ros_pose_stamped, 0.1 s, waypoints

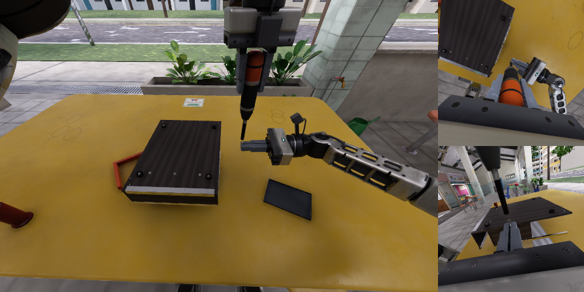R 431 -77 174, 5 100 -7, 100 -5 0, 2. L 430 -66 357, 1 0 -100, 16 -99 0, 34. Base. Head 0 45. Camera 121 0 486, 71 0 -71, 0 -100 0
right_pose: {position: {x: 0.4313, y: -0.0772, z: 0.1745}, orientation: {x: -0.529, y: -0.504, z: -0.496, w: 0.469}}
right_gripper: {position: 0.0018}
left_pose: {position: {x: 0.4303, y: -0.0663, z: 0.3567}, orientation: {x: -0.997, y: -0.080, z: -0.004, w: 0.000}}
left_gripper: {position: 0.0339}
base: {forward: 0.0000, left: 0.0000, turn_left: 0.000}
head: {pan: 0.000, tilt: 0.787}

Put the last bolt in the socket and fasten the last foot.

right_pose: {position: {x: 0.4301, y: -0.0762, z: 0.1858}, orientation: {x: -0.533, y: -0.508, z: -0.491, w: 0.465}}
right_gripper: {position: 0.0003}
left_pose: {position: {x: 0.4301, y: -0.0657, z: 0.3580}, orientation: {x: -0.997, y: -0.082, z: -0.004, w: -0.001}}
left_gripper: {position: 0.0238}
base: {forward: -0.0002, left: 0.0001, turn_left: 0.000}
head: {pan: 0.003, tilt: 0.787}
